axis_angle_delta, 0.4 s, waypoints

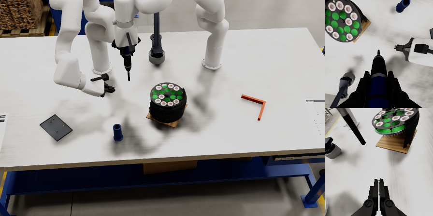R 380 -264 140, -21 79 -58, 96 4 -28, 2. L 350 -164 356, 0 0 -100, 26 -97 1, 34. Camera 1558 -116 1337, -65 7 -75, 8 100 2

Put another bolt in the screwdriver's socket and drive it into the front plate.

right position: -1.8 5.2 0.7; rotation: 0.44 -0.72 0.54 20.1; gripper: 0.1
left position: 0.0 0.0 0.1; gripper: 0.0
